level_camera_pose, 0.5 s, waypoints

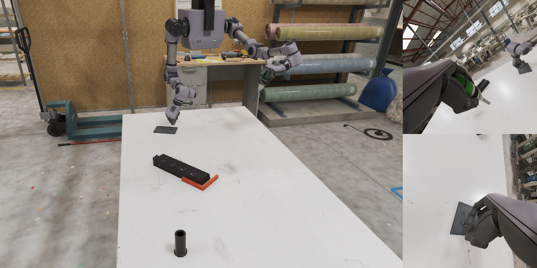R -165 774 1699, -6 88 47, -52 37 -77, 0, tips 15 40 108, 21 51 110, 5 44 66, -12 42 60, -27 39 54. L 358 446 1548, -44 88 -17, 81 47 35, 29, tips 15 -24 124, 22 -68 125, 5 -68 126, -12 -43 56, -28 -40 51. Base. Camera 831, 1 45 89, 100 -2 0
R459694675494588547448537423000t500500500i500500500m500500500r500500500l500500500 L590612637456588483581547535029t500500500i500500500m500500500r500500500l500500500 B500500500

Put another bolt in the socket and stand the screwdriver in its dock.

R469691671489581558478555419000t501505498i500496498m500500501r500499500 L590611637456588483581547535013t504471490i500514496m499515494
